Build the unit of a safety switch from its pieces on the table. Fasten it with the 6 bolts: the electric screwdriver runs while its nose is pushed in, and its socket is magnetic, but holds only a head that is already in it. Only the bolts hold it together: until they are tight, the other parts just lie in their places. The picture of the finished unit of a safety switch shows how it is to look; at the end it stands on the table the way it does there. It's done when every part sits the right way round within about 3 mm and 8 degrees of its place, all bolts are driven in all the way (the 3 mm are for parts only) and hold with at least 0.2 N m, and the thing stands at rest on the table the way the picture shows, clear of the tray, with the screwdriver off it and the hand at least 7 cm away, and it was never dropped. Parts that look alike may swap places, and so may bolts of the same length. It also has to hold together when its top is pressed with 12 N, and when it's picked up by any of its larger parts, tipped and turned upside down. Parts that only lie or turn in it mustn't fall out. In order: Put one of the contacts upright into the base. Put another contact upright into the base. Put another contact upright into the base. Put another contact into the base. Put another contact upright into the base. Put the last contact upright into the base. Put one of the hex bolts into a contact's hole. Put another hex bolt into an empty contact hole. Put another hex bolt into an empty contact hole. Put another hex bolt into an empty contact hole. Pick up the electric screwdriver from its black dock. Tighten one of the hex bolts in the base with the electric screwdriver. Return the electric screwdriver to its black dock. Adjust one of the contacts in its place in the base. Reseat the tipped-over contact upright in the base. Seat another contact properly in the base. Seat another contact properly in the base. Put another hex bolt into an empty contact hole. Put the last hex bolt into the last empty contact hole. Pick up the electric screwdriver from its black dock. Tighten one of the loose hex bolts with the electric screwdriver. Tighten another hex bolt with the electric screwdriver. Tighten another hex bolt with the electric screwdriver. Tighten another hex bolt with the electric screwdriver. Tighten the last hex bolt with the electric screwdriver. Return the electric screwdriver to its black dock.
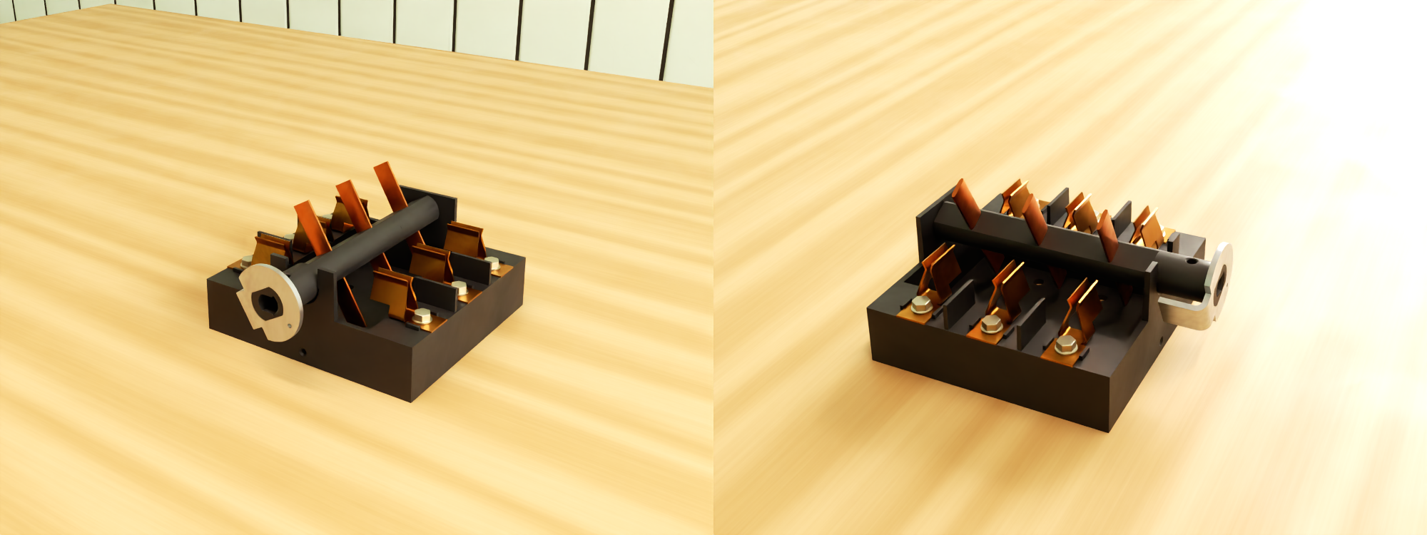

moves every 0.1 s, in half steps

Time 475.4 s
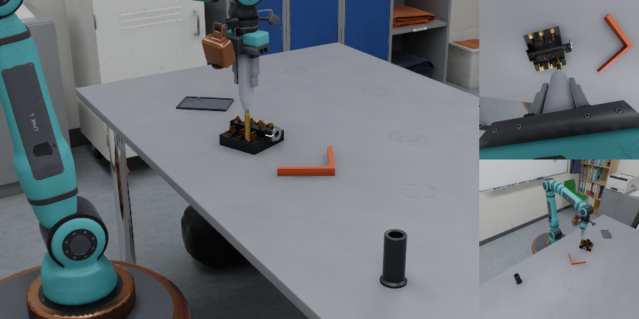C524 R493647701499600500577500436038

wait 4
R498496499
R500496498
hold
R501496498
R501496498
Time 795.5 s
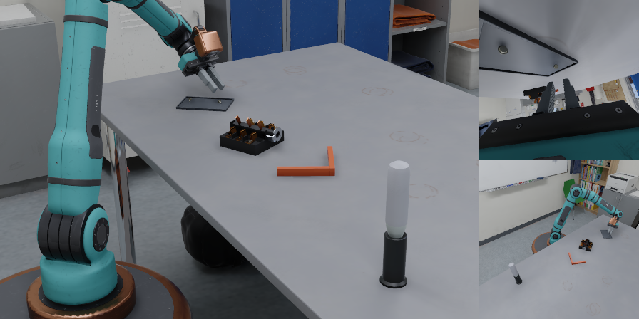C524 R473679792552560440575500566021

R499498496493546498500
R500498498493532498495
hold
R500500498498508500500
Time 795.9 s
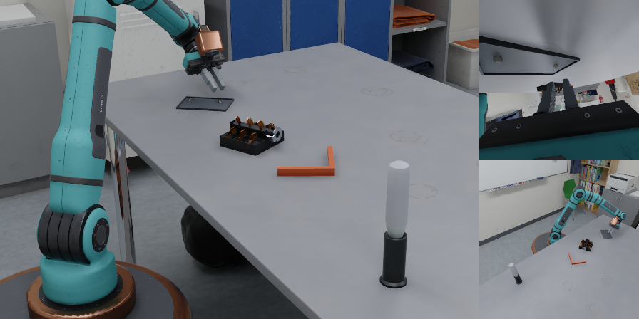C524 R473679792541557429586501551016

hold
hold
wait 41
R500500498
R500504498
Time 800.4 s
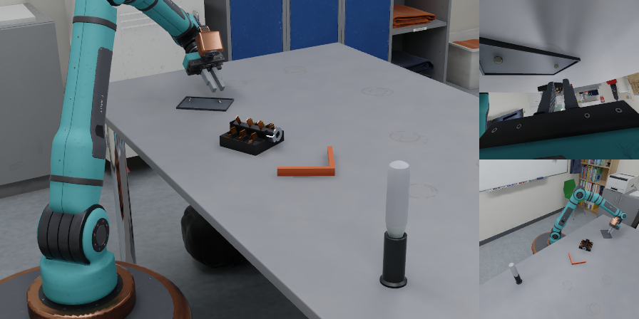C524 R473679792541558429586501550016

R502512500502500500500
R502524500
R502530500
R500530498501500498500
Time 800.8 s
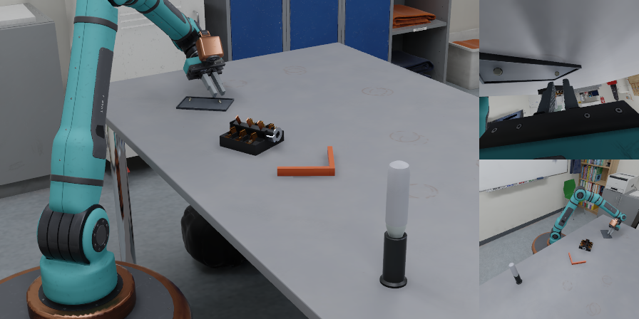C524 R473684792541558429586501550016

R500524498
R500516498
hold
hold
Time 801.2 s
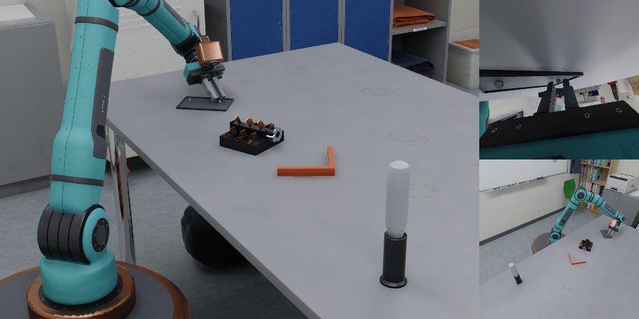C524 R473687792541558430586500551016

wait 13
R501500498
hold
hold
R500500498
hold
hold
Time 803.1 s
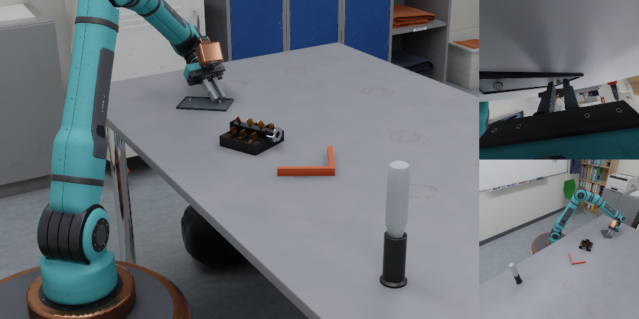C524 R473687792541558430586500550016

hold
hold
R500496498500500500494
hold
R501498498500500500497
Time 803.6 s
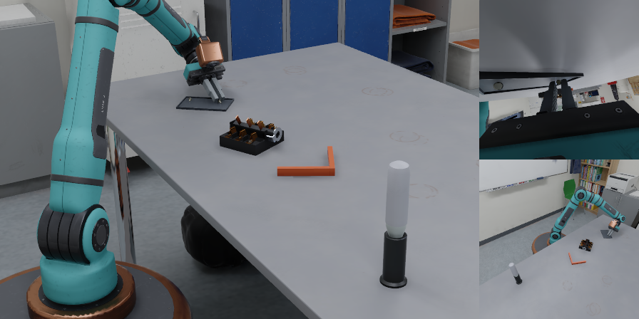C524 R473687792541558430586500550010

R501498498
R501498498500500502497
hold
hold
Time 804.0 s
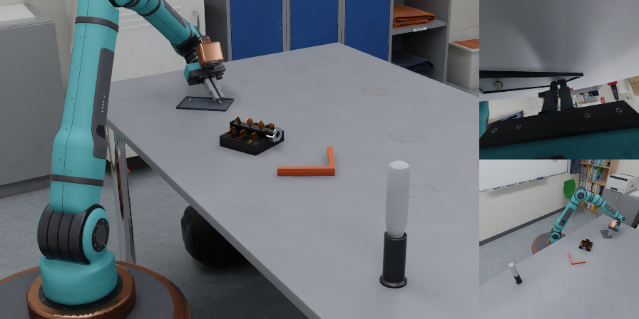C524 R474687792541558430586500550006

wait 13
R500496498
R498490499
R497480495502504501500
R496468483507508502500
